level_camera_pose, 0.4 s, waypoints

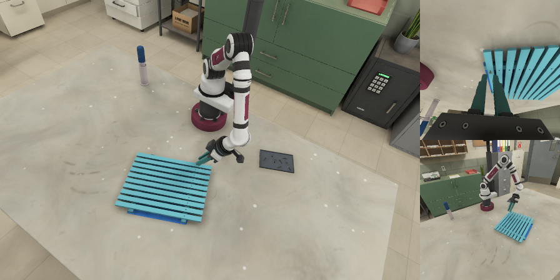R 36 842 620, -49 85 20, -36 1 -93, 13. Camera 902, 7 75 65, 100 -9 0
R509711405451585520464501407013

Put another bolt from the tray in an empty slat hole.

R517711404446583514505519402013
